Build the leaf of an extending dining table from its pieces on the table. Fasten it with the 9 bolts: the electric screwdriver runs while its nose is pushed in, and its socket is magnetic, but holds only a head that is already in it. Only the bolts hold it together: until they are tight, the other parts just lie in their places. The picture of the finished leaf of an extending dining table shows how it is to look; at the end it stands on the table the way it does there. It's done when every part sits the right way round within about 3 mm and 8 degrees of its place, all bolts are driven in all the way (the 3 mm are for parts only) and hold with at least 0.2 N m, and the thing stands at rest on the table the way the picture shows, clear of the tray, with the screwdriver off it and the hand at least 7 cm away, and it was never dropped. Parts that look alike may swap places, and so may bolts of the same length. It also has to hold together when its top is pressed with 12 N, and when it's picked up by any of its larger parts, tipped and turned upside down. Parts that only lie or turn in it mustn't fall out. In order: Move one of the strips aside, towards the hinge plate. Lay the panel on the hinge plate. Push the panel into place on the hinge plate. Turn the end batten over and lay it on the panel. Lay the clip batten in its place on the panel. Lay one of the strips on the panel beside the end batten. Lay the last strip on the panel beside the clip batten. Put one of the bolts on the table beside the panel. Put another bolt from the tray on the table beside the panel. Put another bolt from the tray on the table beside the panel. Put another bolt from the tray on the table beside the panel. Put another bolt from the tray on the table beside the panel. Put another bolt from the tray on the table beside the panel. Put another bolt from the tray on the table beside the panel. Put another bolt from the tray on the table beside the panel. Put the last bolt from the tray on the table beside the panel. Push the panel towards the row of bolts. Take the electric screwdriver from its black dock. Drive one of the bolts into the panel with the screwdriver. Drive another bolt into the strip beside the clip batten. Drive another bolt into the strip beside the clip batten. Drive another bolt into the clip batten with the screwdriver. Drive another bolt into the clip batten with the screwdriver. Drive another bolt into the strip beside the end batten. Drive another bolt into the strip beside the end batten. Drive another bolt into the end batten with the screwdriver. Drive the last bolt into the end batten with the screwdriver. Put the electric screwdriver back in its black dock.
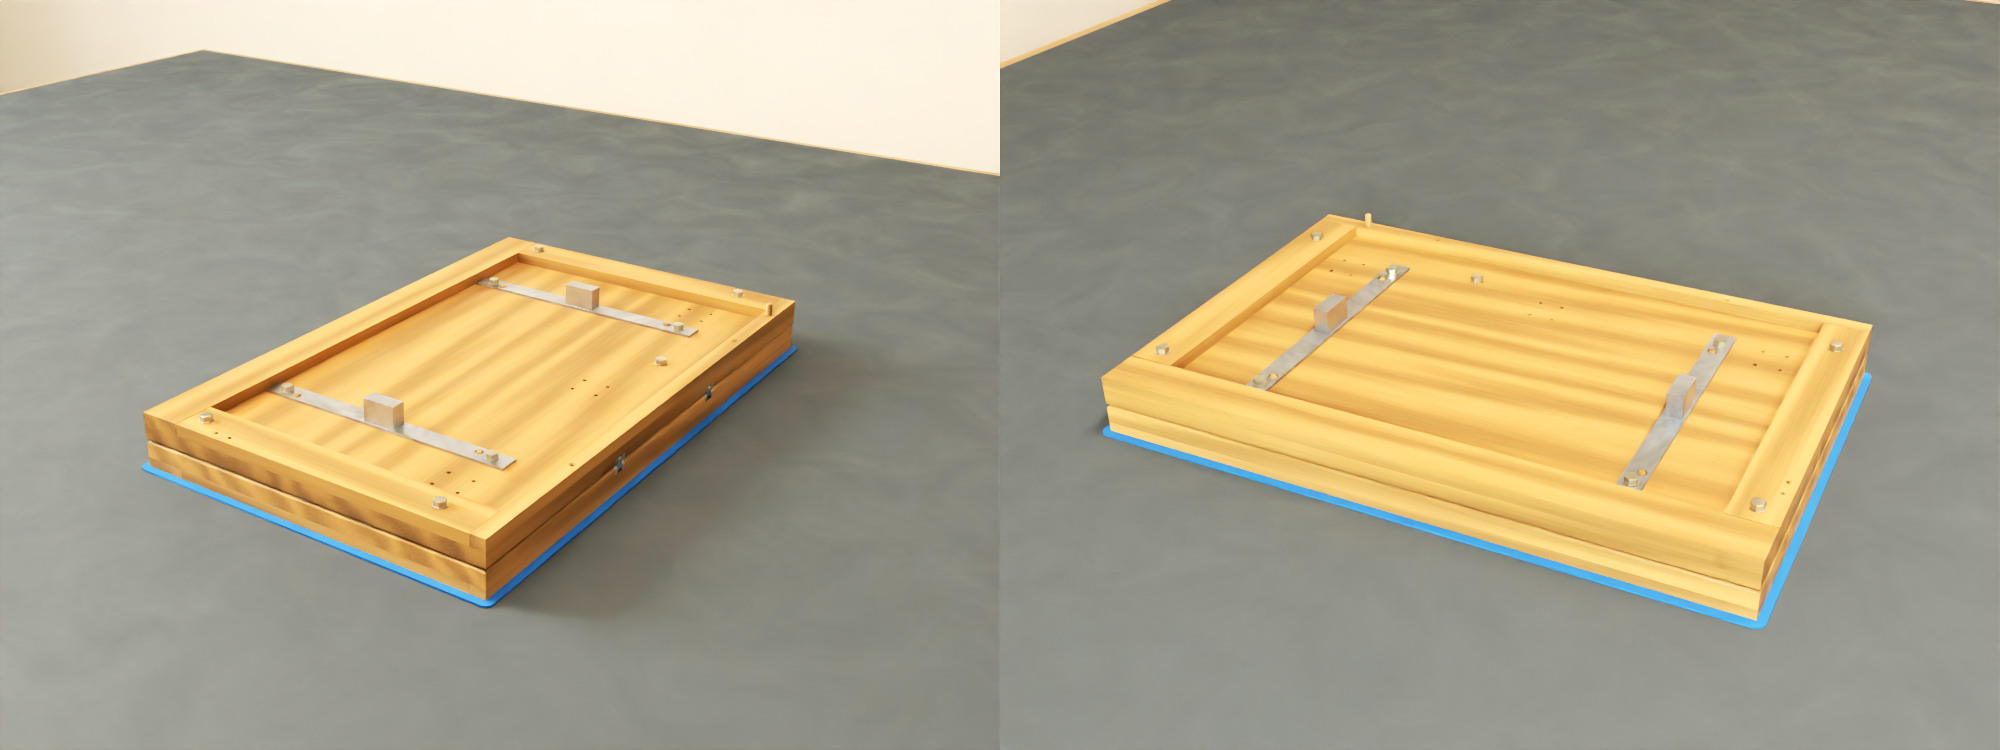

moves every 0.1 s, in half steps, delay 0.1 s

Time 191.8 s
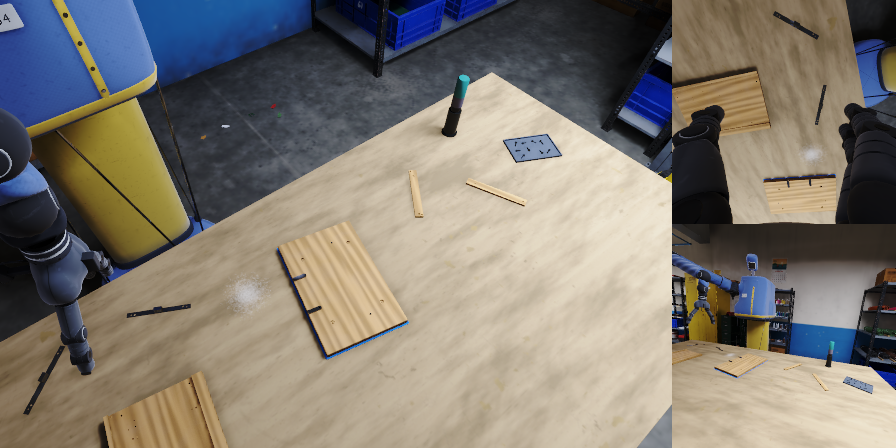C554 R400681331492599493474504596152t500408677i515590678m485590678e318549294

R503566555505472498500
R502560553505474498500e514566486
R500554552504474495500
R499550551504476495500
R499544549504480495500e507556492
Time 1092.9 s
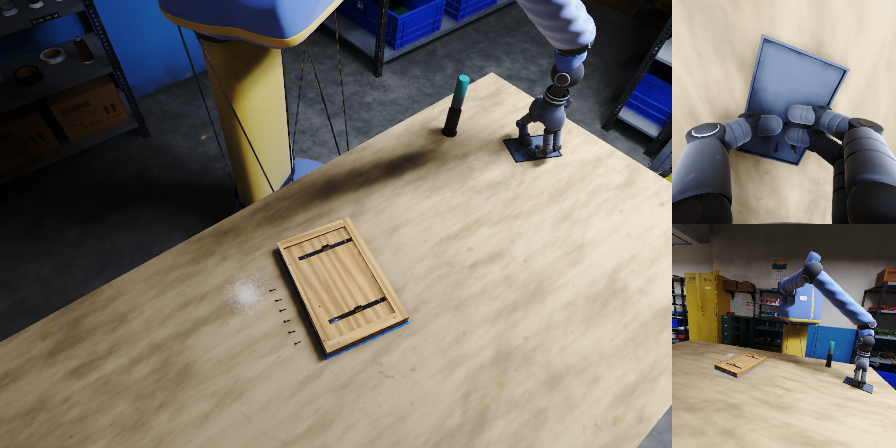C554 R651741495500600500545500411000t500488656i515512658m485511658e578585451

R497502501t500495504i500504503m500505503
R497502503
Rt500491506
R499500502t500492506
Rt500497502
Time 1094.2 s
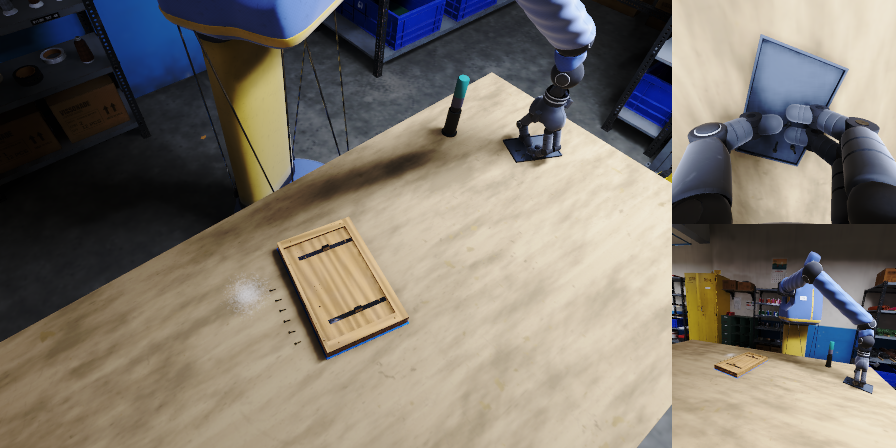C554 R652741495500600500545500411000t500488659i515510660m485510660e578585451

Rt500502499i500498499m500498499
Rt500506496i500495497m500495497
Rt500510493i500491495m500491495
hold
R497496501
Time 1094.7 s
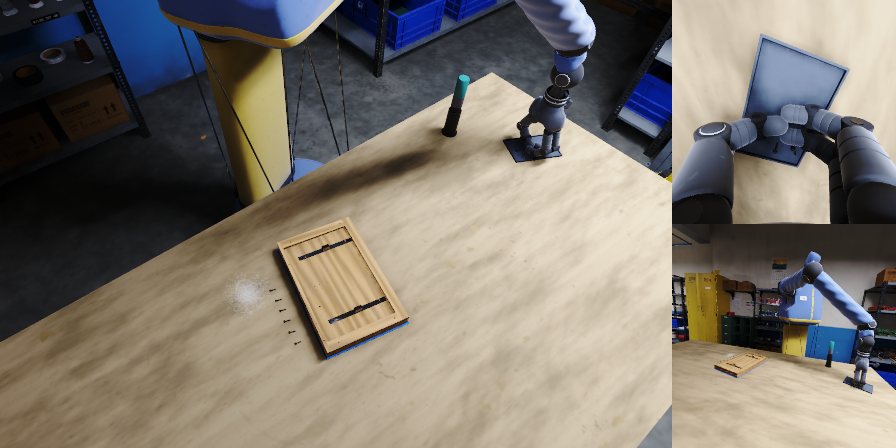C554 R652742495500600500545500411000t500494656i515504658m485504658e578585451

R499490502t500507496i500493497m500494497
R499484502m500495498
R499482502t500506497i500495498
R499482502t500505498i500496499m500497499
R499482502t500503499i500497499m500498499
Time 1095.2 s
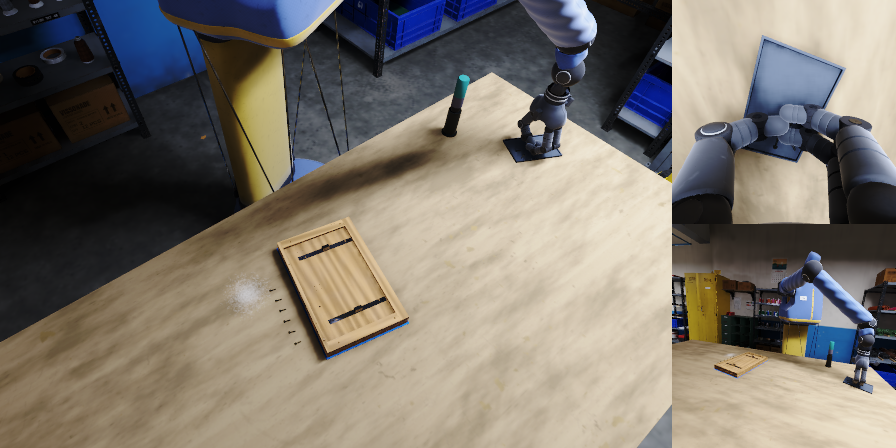C554 R651739495500600500545500411000t500494657i515504659m485503658e578583450

R499486502t500502499i500498499m500499500
R499492502t500501500i500499499m500501500
hold
Rt500502499i500498499m500500499
Rt500503498m500498499
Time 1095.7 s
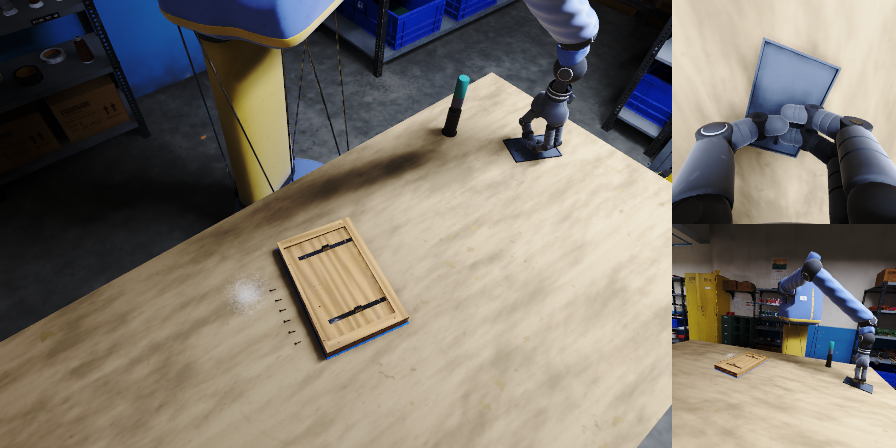C554 R651737494500600500545500411000t500494657i515505659m485504659e577581450

Ri500497498
hold
R499494502
R499484502
R500470500
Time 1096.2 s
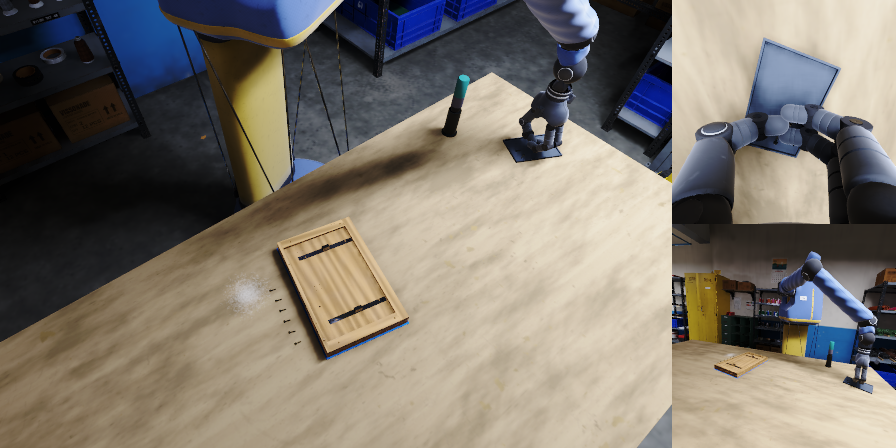C554 R651737494500600500545500411000t500494657i515505659m485504659e577581450

R494452500500502500500
R481444492500506500500
R461452480500512500500
R438468466499520502500
R423482456499526502500
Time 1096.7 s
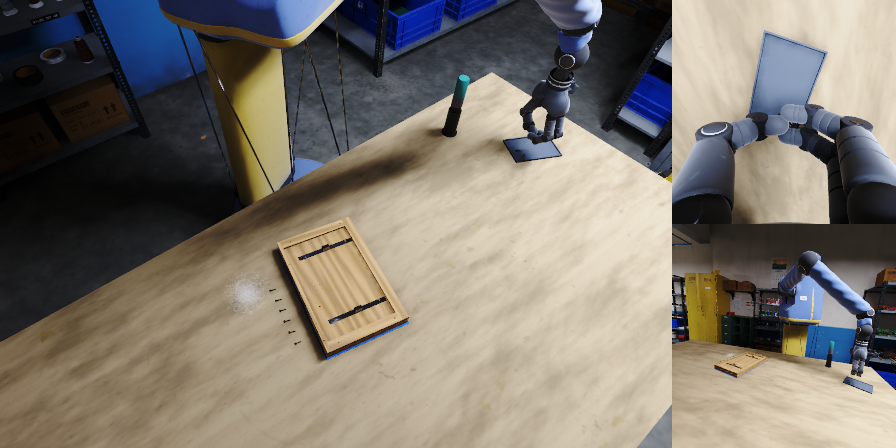C554 R646726491501600500539500408000t500494657i515505659m485504659e574573444

R416490451502528501500
R412494447502530501500
R412492447499530502500
R413490449499530502500e440518415
R413490449499530502500e432528408
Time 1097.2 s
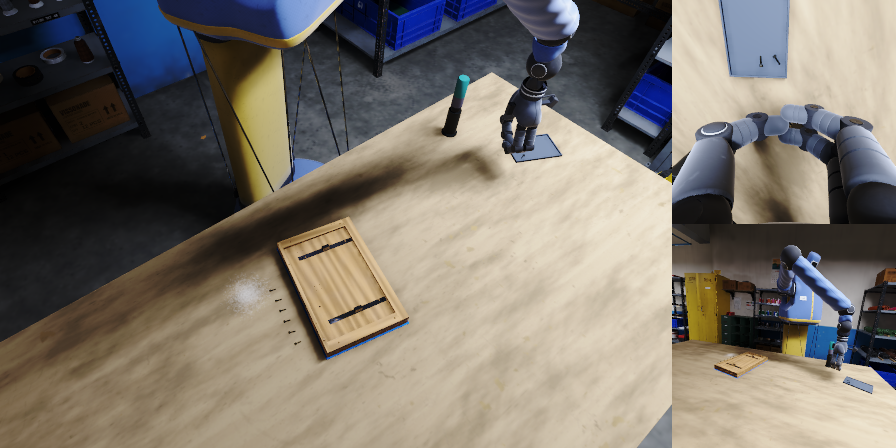C554 R624723477501600500514500401000t500494657i515505659m485504659e561570423

R412492447499530502500
R413492448499528502500i500497499e428518423
R413494448499528502500e415538416
R413492448501530503500
R411492449499530502500t500502499m500499500
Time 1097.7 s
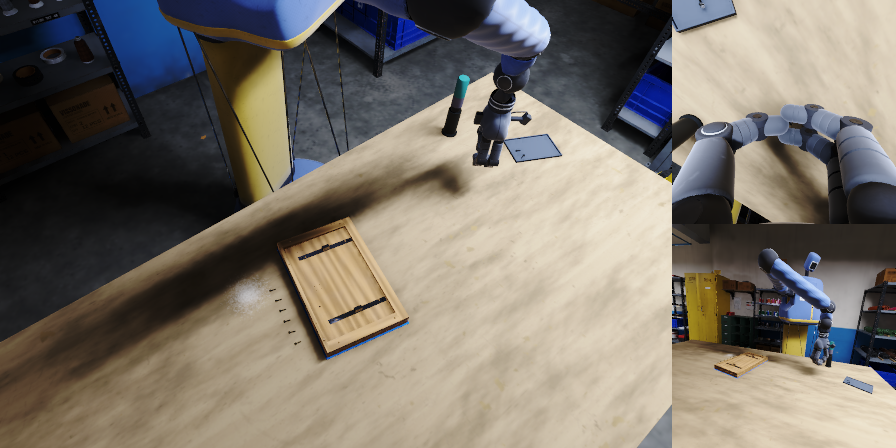C554 R600722463501600500487500401000t500494657i515505659m485504659e540576399

R409496452499530502500i500498499
R412494451499530502500
R415492448500530500500t500501499m500500499
R414494446500530500500e409500448
R412496445499530502500
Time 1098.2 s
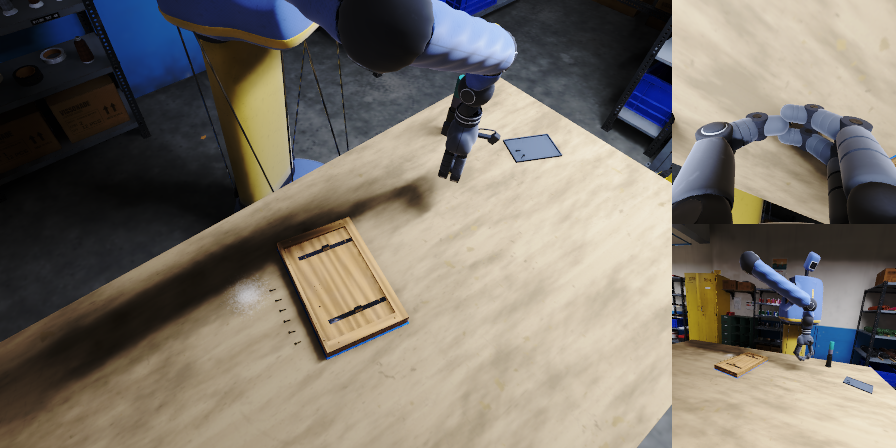C554 R577721449501600500460500408000t500494657i515505659m485504659e518577383

R414496446499530502500t500503498i500497498m500498499
R413498448499530502500t500504498i500496498
R412498445499530502500
R413500448500530500500t500503498i500497498e391506464
R413502448500530500500t500502499i500498499m500499500
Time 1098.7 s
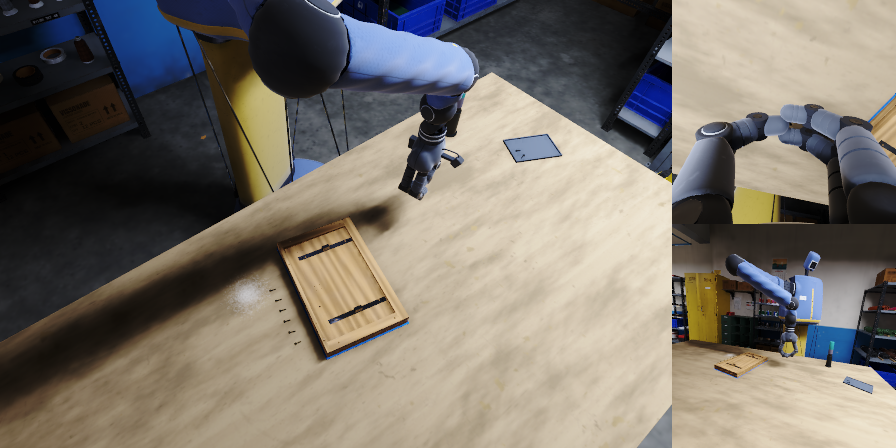C554 R554721434500600500436500423000t500494657i515505659m485504659e491578371

R413502448499530502500
R412504447499530502500
R412500447499530502500t500501499i500498499m500500499
R411500449499530502500i500499499m500501500
R410498450500530500500i500498499m500500499e368510496
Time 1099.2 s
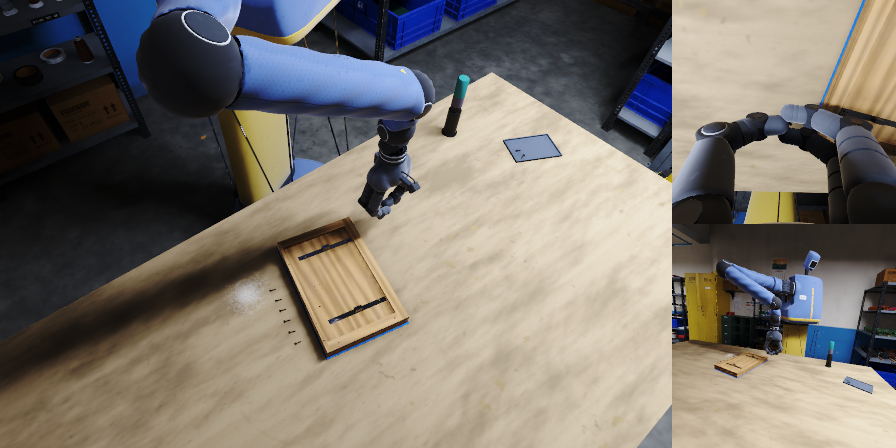C554 R529722418500600500416500445000t500494657i515505659m485504659e453582364

R408498450500530500500t500503498i500497498m500498499
R409498448499530502500t500504498i500496498
R414502452499528502500m500497499e364534516
R417506455497528501500t500503498m500498499e363546524
R414506452497528501500t500501499i500498499m500499500
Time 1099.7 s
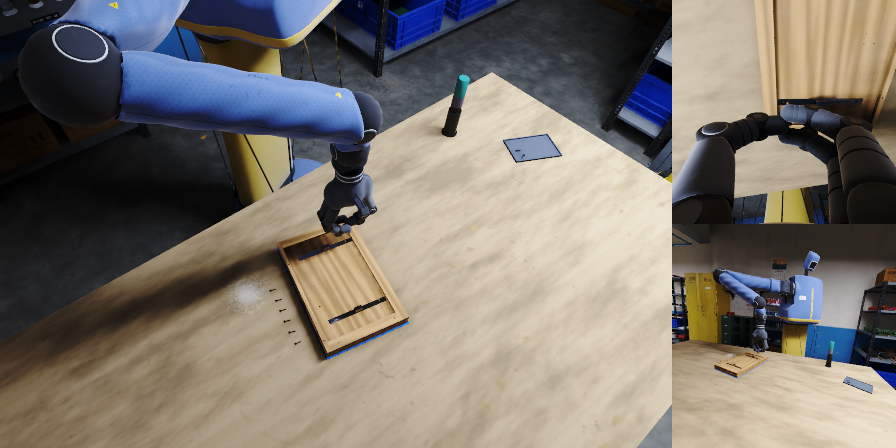C554 R508723406500600501406500467000t500495657i515505659m485504659e424586366

R412504447497530501500
R415504448499530502500
R414504450499530502500t500502499
R413504448500530500500
R412506447498530499500
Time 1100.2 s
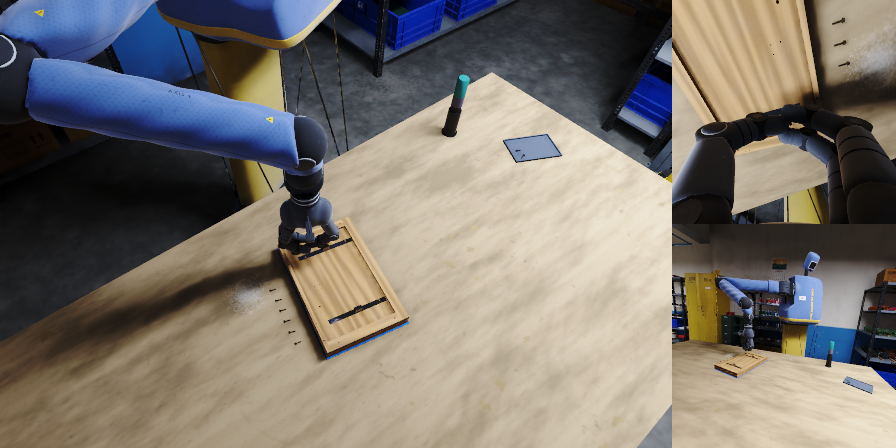C554 R483724391500600501400500497000t500494657i515505659m485504659e386594378

R413506449497528501500
R420510452497526501500
R439526464499522502500e447512535
R456544476499516502500
R477564487
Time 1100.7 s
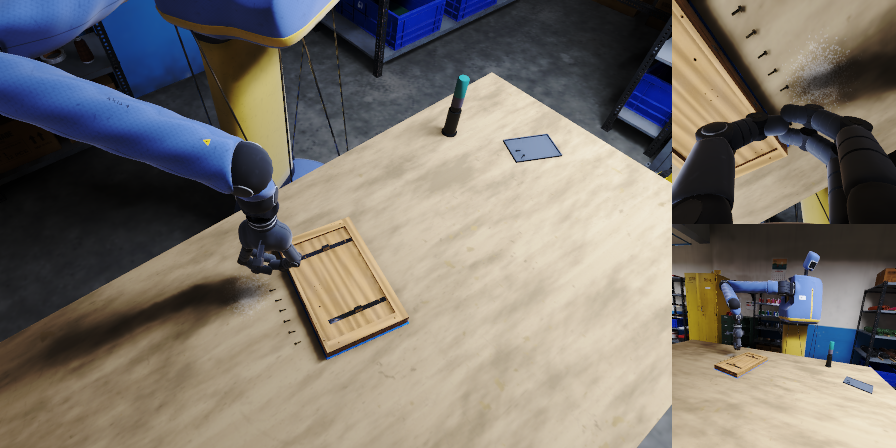C554 R466727380500600501401500516000t500494657i515505659m485504659e370595388

R488566497
R499536502498500499500
R498518504
R498504504
hold
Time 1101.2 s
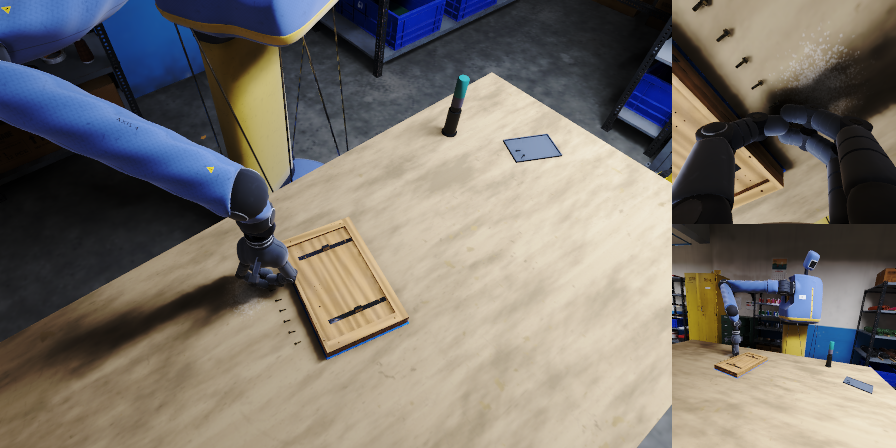C554 R463740379499600500402499519000t500494657i515505659m485504659e373595386

hold
hold
hold
hold
hold
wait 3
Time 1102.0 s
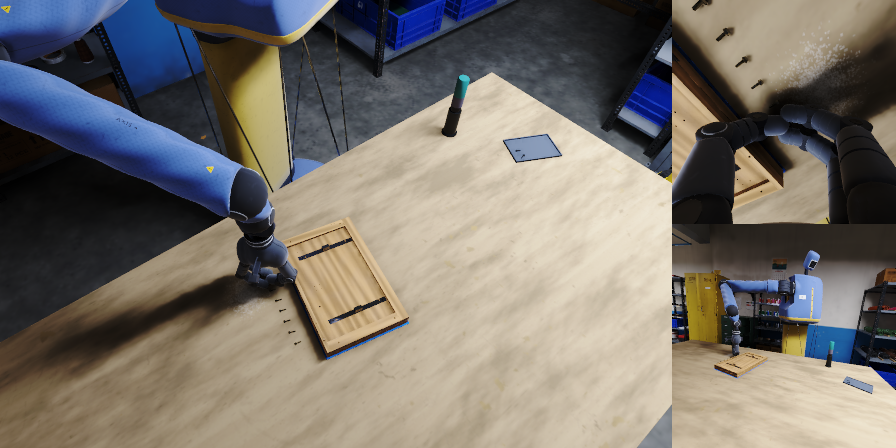C554 R463740379499600500402499519000t500494657i515505659m485504659e373595386

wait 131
R501498503
R502502501
R502504501e509492495
R499506502
R501504503501500498500e509488493
R498506506
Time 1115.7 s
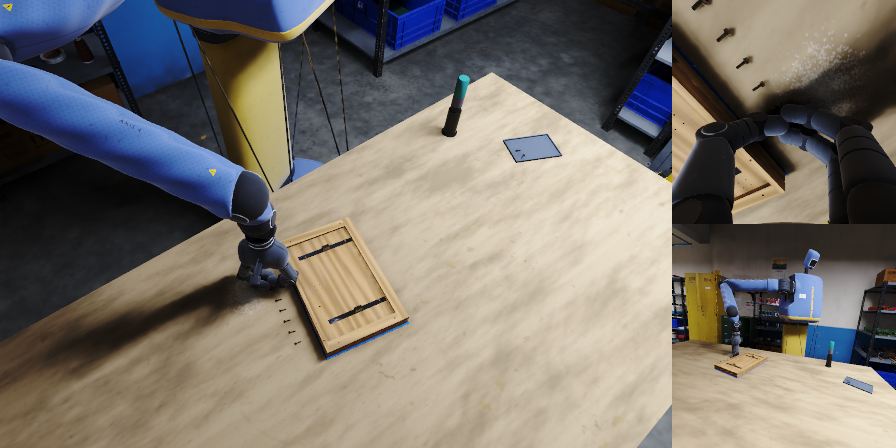C554 R464742379499600500402499519000t500494657i515505659m485504659e375594385

R498502504
R499498502t500503499i500497499m500499499
hold
hold
Rt500502499i500498499
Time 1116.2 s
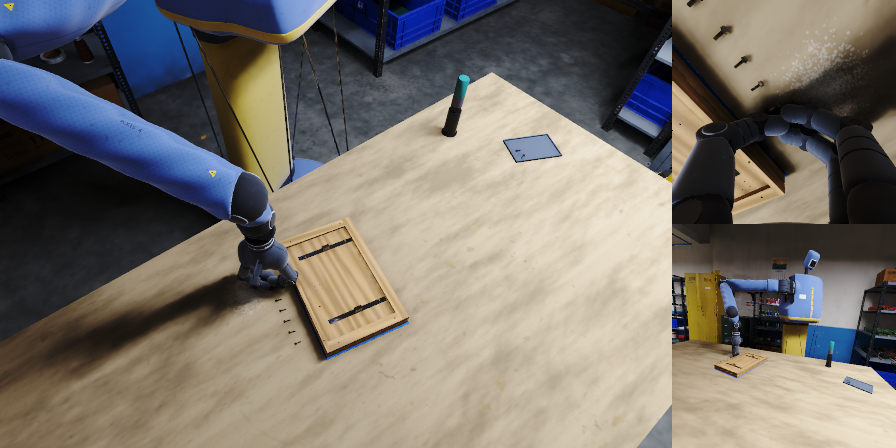C554 R464742379500600501402500519000t500494657i515505659m485504659e375593384

Rt500501499m500499499
hold
Rt500502499
Rt500503498i500497499m500498499
hold
hold
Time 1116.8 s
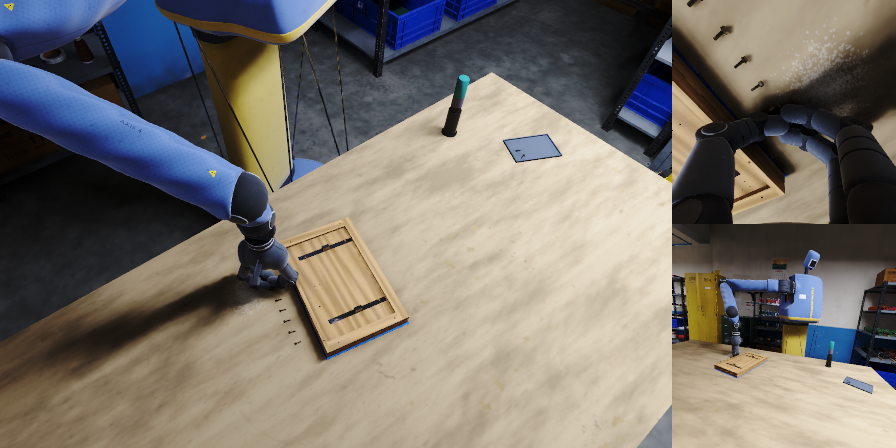C554 R464742379500600500402500519000t500494657i515505659m485504659e375593384

hold
hold
R498496504t500501499i500499499m500500499
R498494504t500495501i500504501m500505501
Rt500491501i500508501m500509501
Rt500491502m500510502
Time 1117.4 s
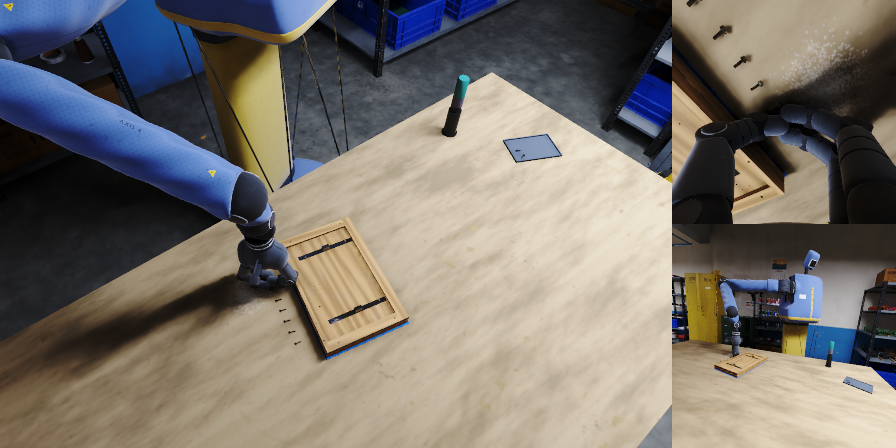C554 R464742379500600501402500519000t500494657i515506659m485505658e375593384

Rm500506501
R501496503
Ri500501500
hold
Rt500498501
hold
R501494503t500498501e506492496
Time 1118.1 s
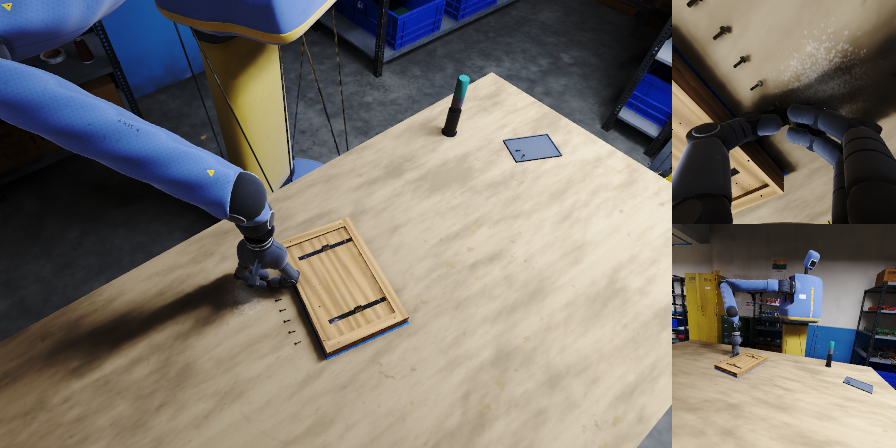C554 R463742379500600501402500519005t500486659i515513660m485513660e375593385

R501490503
R499484502t500498500
R499478502e495494502
R499464502t500500499
R500452504i500501500m500501500e486486507
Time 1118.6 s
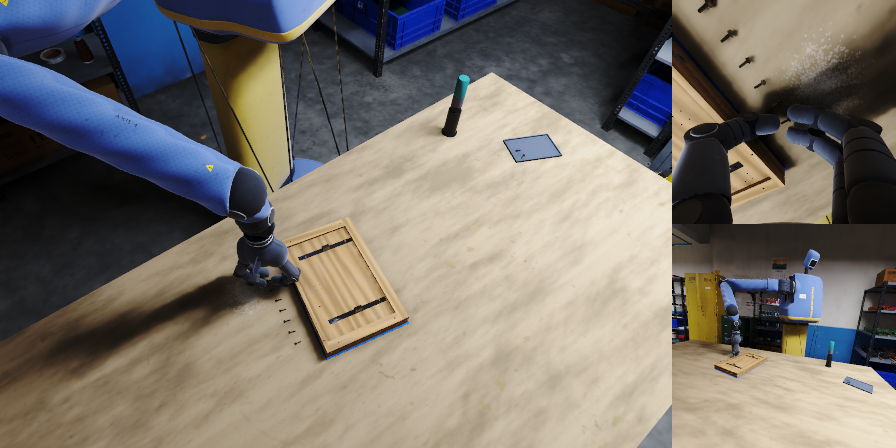C554 R464738379500600501402500519007t500483659i515513660m485513660e374592385

R508442507500502500500t500501500
R518440514499506502500t500498500i500504500m500504500
R538452524499516502500
R558468539500524500500t500497500
R576484548500530500500t500495500i500505500m500504500
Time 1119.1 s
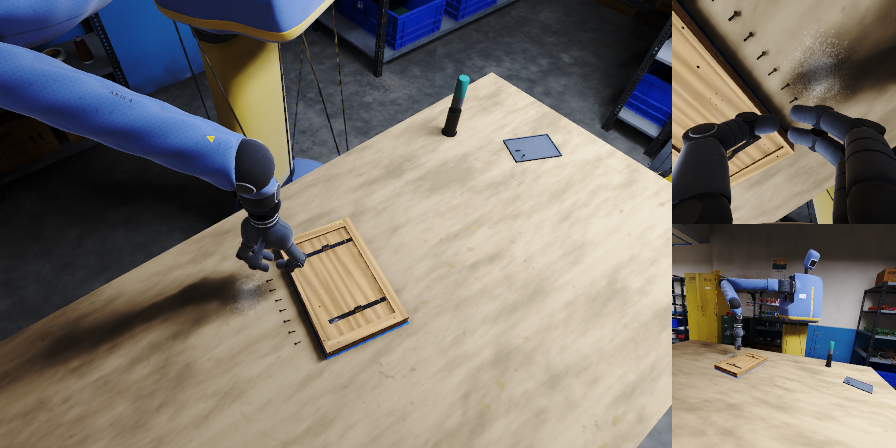C554 R469725382500600500404500526012t500482659i515516660m485517660e372590386

R585490556500534500500t500497500i500503500m500503500
R587490557502536501500t500494500i500506500m500507500
R586490559502536501500t500498500i500502500m500503500
R586490559500536500500t500492500i500507500m500507500
R584490560500534500500t500498500i500502500m500502500
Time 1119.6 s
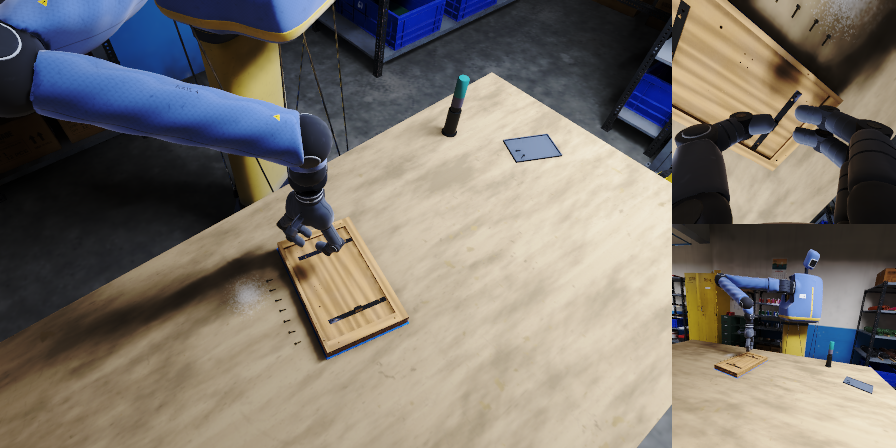C554 R492723396500600500417500555023t500477658i515522660m485522660e396588374

R584490560500534500500t500492501i500508500m500507500
R586490559500536500500t500499500i500502500m500502500
R587490557500536500500t500495500i500505500m500505500e615498478
R587490557501536498500i500503500
R587492557501536498500e615496488
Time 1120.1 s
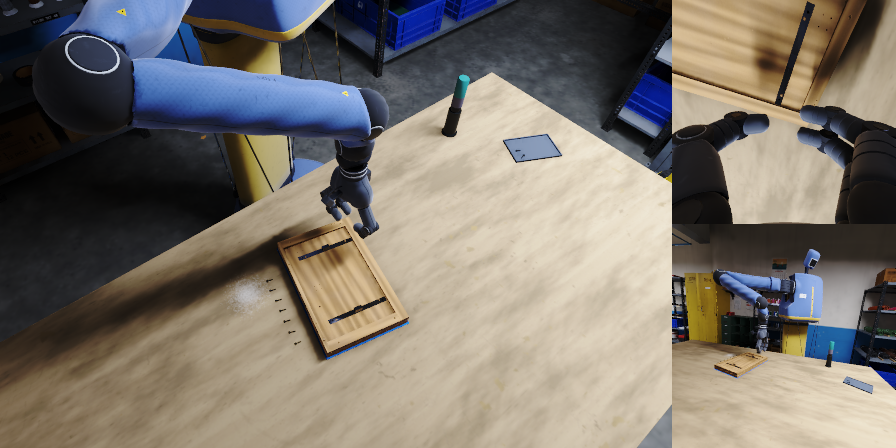C554 R514721411499600500438500579035t500470659i515528660m485528660e427588365

R584496558500534500500
R587492557500534500500
R589490558500536500500
R586494559500536500500e612502511
R587494561501534498500
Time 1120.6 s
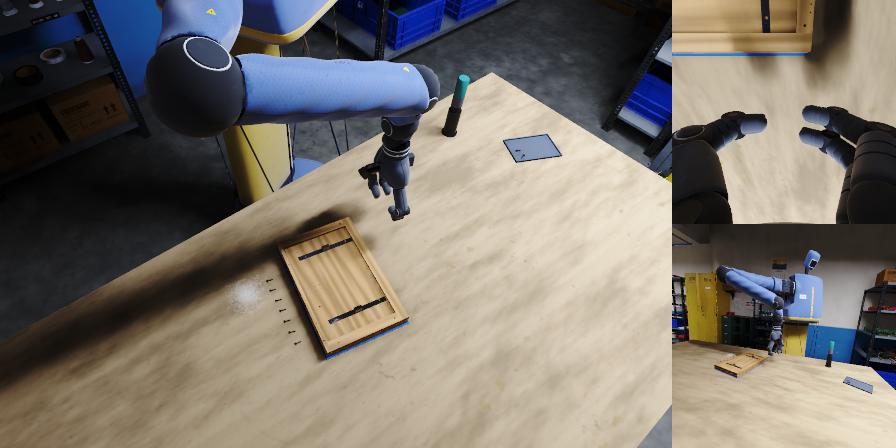C554 R538721426499600500467500594039t500468659i515530660m485530660e460589364

R586496559501534498500
R584500558500536500500e603512522
R585498556500536500500
R585498556501536498500
R585496556501534498500e590508532
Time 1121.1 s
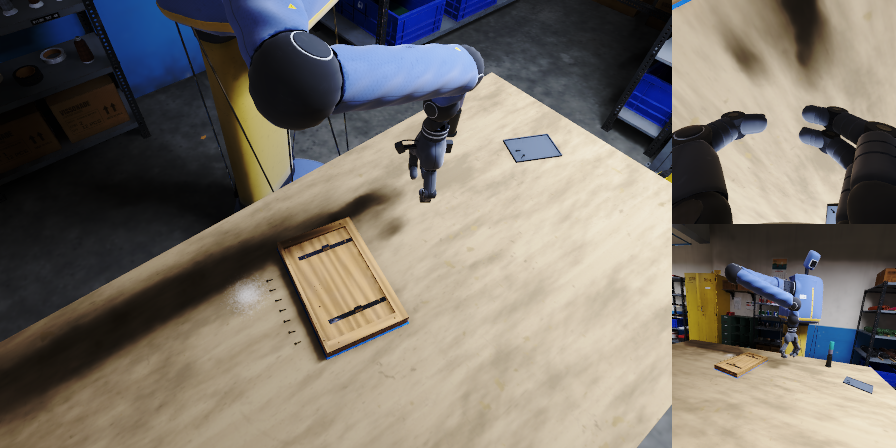C554 R563720442500600500502500600039t500468659i515530660m485530660e494591372

R581502557500534500500
R583500557498536499500
R584496558498536499500
R586500559501534498500e583514547
R588502560501534498500
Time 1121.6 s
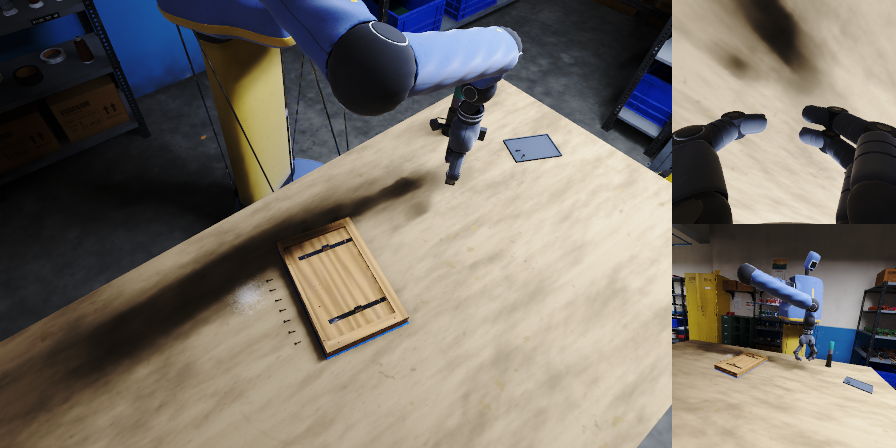C554 R583721455499600500531500595039t500468659i515530660m485530660e514593381

R585500556501534498500
R584500558500536500500
R585500556498536499500
R586504559499536497500e570518561
R584506558499534497500
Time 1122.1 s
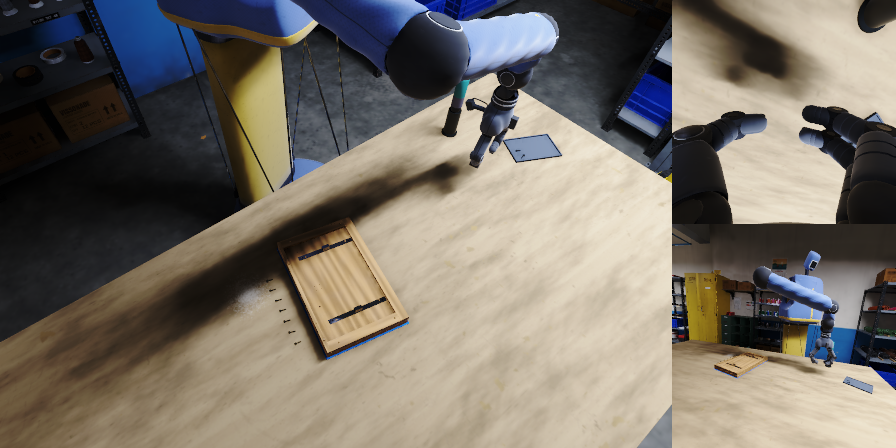C554 R607722469499600500560500580039t500468659i515530660m485530660e536598395

R584504560499534497500e566514566
R581506561501534498500e572494572
R584502560499536497500e571486576
R585502556499536497500
R581508555501534498500
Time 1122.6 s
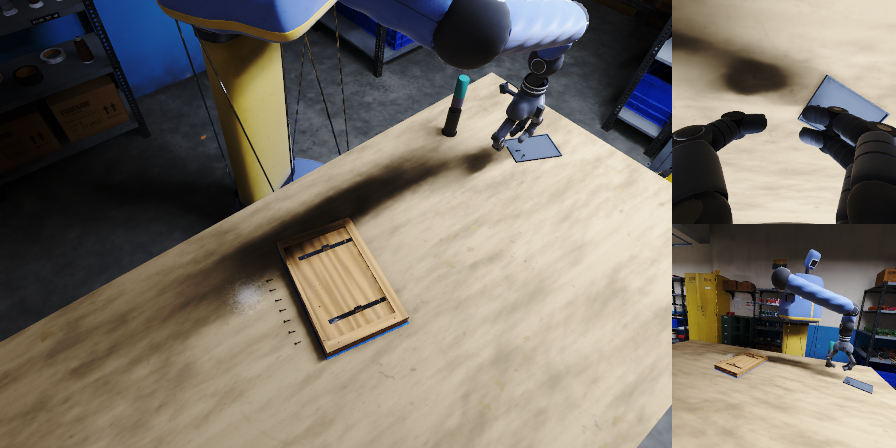C554 R629724484499600500582500557039t500468659i515530660m485530660e555597414

R572520546501528498500
R556534538499522497500
R531546524499514497500e523534544
R511552511
R499542502
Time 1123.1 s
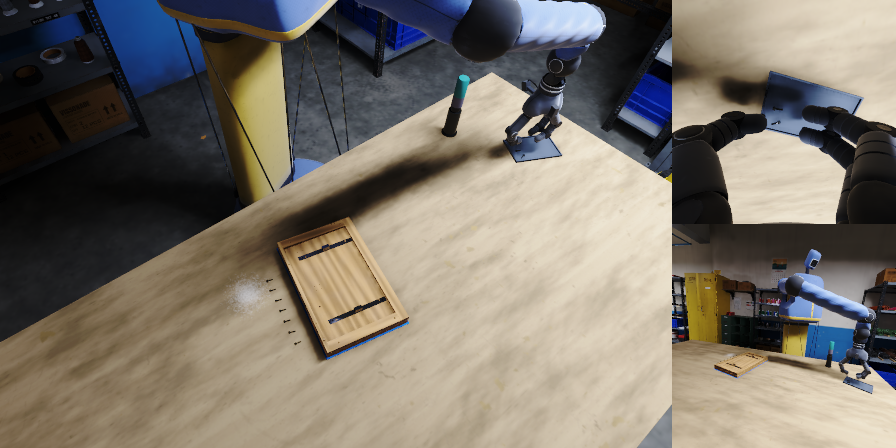C554 R644732493499600500592501539040t500468659i515530660m485530660e565605430

R497526501
hold
R499502502
hold
hold
hold
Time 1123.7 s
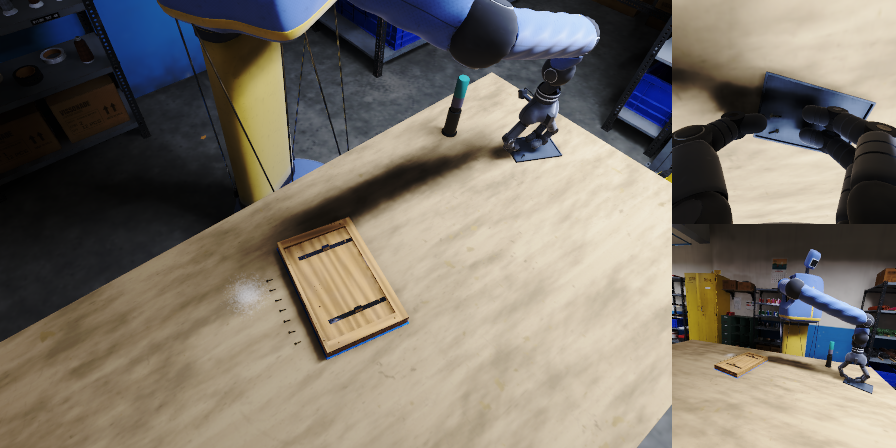C554 R644738493500600500592500539040t500468659i515530660m485530660e565609432

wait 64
R499500502
R499502502
R499506502
R498506504
R498508504
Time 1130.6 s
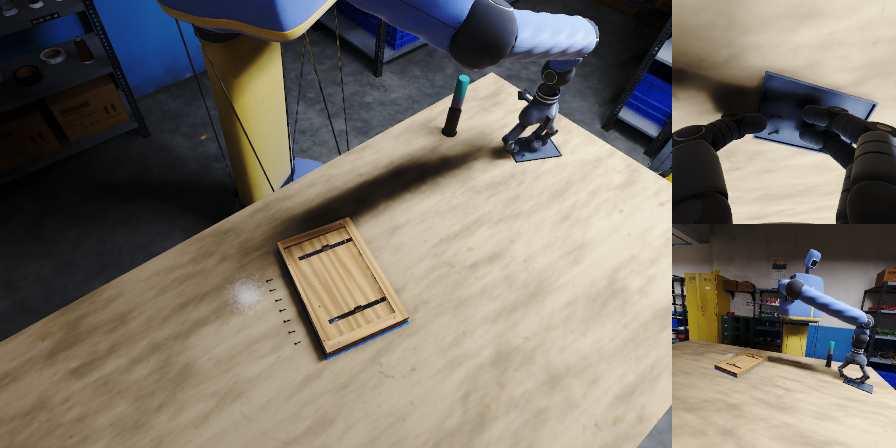C554 R644739493500600500592500539040t500468659i515530660m485530660e565610432

R498506504
R499506502
R499504502
R499496502
hold
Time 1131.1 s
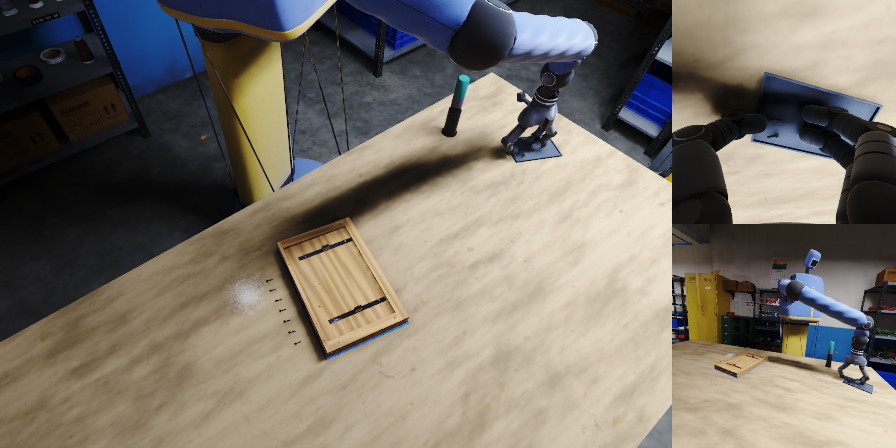C554 R644740493500600500592500539039t500469658i515530660m485530660e565611432

hold
hold
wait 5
R503496503
R507496505
R514498508
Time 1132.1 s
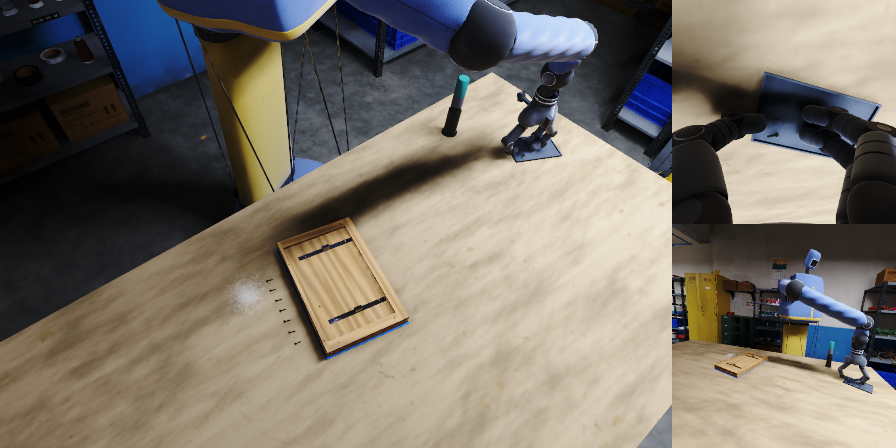C554 R644740494500600501592500539040t500468658i515530660m485530660e566611433

R518498509
R519498512
R519498512
R519498512
R520498510
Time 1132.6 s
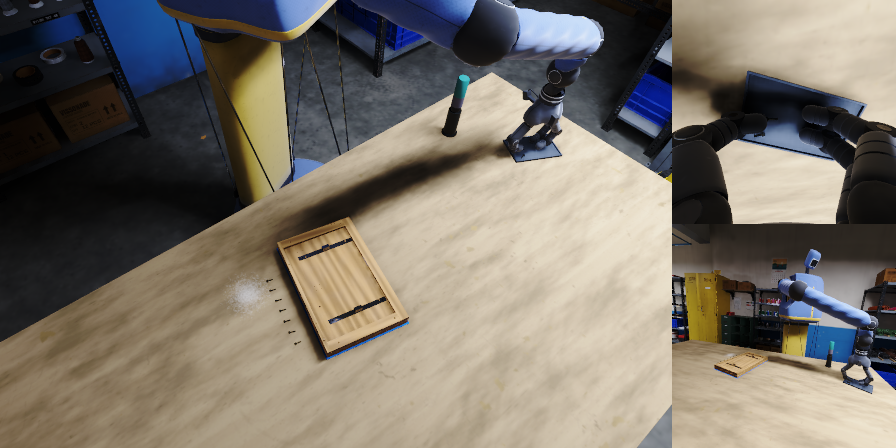C554 R649740495500600500592500539040t500468658i515530660m485530660e568611437

R520496510
R517496511
R505488504
R491482496
R483476493
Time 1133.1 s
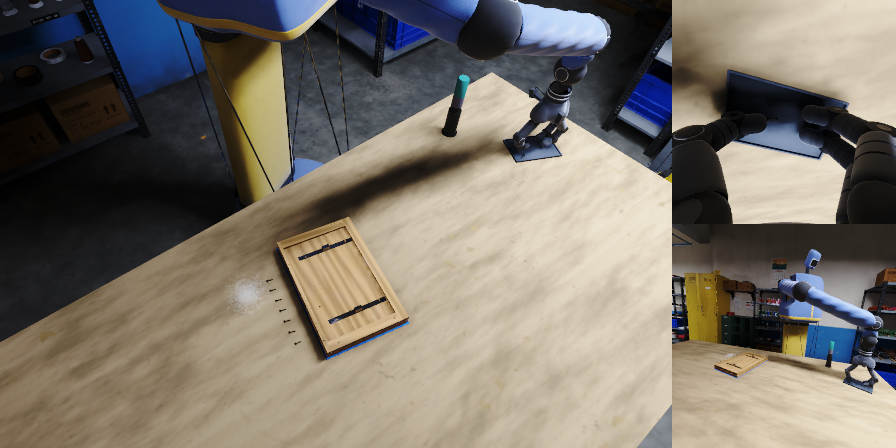C554 R653739497500600500592500539040t500468658i515530660m485530660e570611441

R483478493
R488484497
hold
hold
hold
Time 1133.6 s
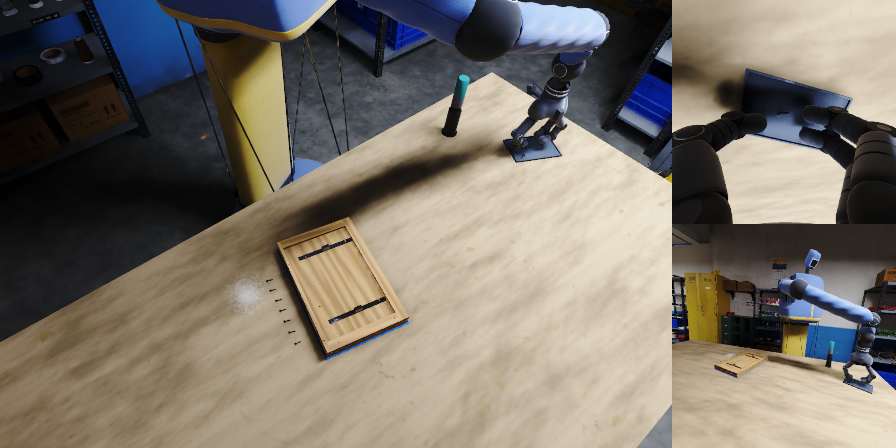C554 R650735496500600500592499539040t500468658i515530660m485530660e568609436

hold
hold
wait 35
R499496502
R499492502
R498488504
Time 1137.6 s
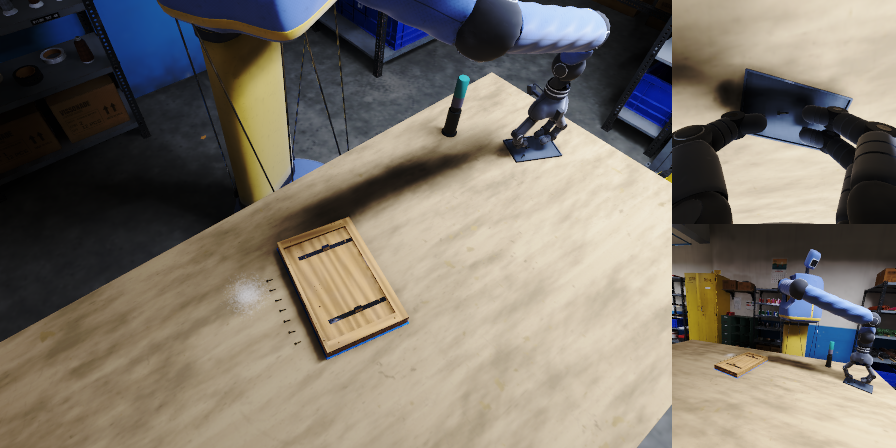C554 R650735496500600500592500539040t500468658i515530660m485530660e568609437

R498482504
R497480503500494500500t500501500i500499500m500499500
R497482503500482500500e507480505
R497486503500464500500t500502500
R498490504500446500500t500505499i500497499m500497499
